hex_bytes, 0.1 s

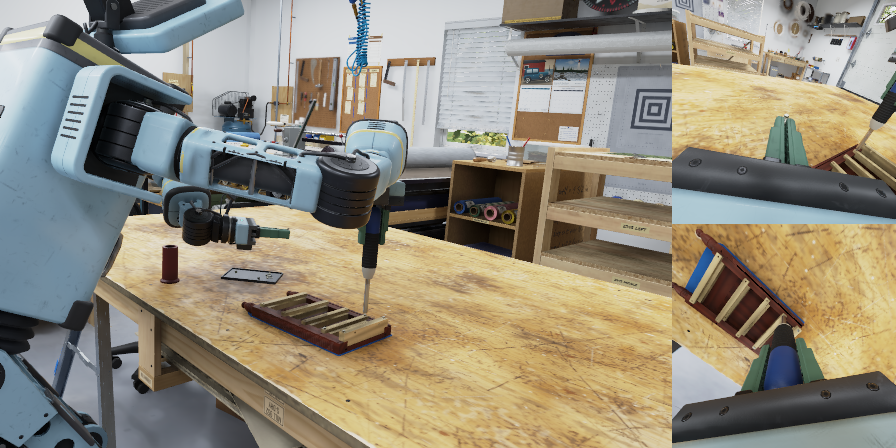R 90 246 1143, 0 100 -1, 98 1 22, 32. L -107 295 1357, 97 7 22, 22 -2 -98, 2. Base. Camera 447, 1 19 98, 100 -6 0

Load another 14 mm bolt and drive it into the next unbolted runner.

800800800800800800FFD800800800800800800F7C800800800
